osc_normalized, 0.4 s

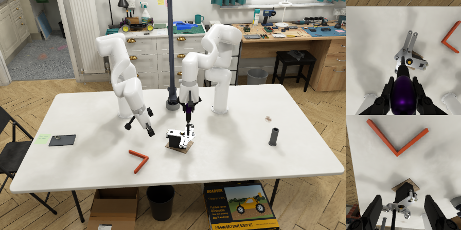R 497 -160 955, -10 27 -96, -94 -35 0, 80. L 460 60 1056, 2 -1 -100, 0 -100 0, 35. Camera 1769 -90 1938, -82 4 -58, 6 100 -2

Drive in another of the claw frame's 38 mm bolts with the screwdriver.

[0.000, 0.000, 0.000, 0.000, 0.000, 0.000, -0.79, -0.004, -0.002, -0.022, 0.000, 0.000, 0.000, 1.00]
